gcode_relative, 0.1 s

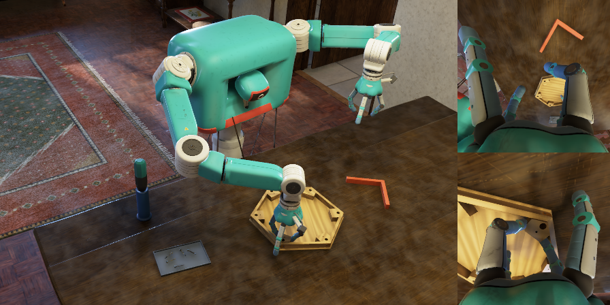R 535 -206 30, 1 -1 -100, -90 -43 -1, 29, tips 0 -21 122, 76 0 122, 0 21 122, -75 0 122. L 432 220 271, -1 0 -100, 90 45 0, 48, tips 0 31 123, 92 0 112, 0 -30 123, -93 0 111. Base. Camera 1243 -1044 1104, -62 53 -58, 62 78 4

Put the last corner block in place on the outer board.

T1 G91 G1 X0.8 Y0.2 Z-1.7 A0.0 B0.0 C0.0 S13.8
T2 G91 G1 X-0.1 Y0.0 Z-0.5 A0.0 B0.0 C0.0 S47.6
